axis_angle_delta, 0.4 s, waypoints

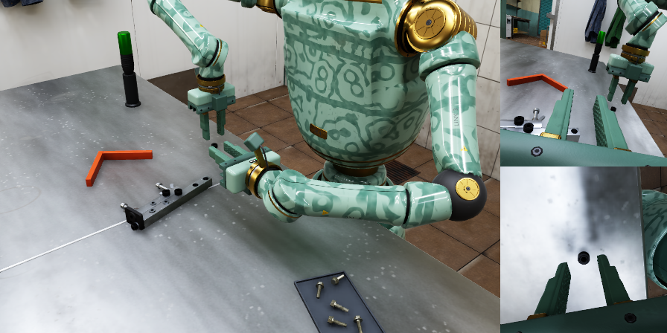R 342 -191 43, -1 0 -100, -100 0 1, 34. L 467 32 130, 0 -100 0, -100 0 0, 26. Base. Camera 951 760 613, -52 -68 -51, -79 61 0

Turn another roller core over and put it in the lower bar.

right position: 0.1 0.1 -1.3; rotation: 0.00 0.07 1.00 0.5; gripper: 2.8
base: 0.0 0.0 0.0
